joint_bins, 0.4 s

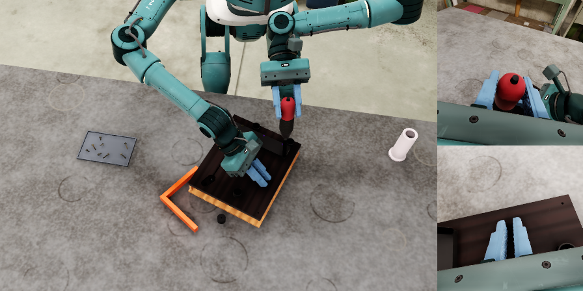R joints 85 33 -96 77 -80 37 -17, 627 -67 826, 40 57 -71, 82 -57 1, 11. L joints 105 14 -97 105 -143 85 90, 557 -16 1011, 91 -2 -40, -5 -100 -8, 34. Torso joints 270. Base. Camera 1154 -239 1830, -54 6 -84, 10 100 0

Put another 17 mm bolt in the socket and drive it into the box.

128 128 128 128 128 128 128 26 128 128 128 128 129 128 127 23 128 128 128 128
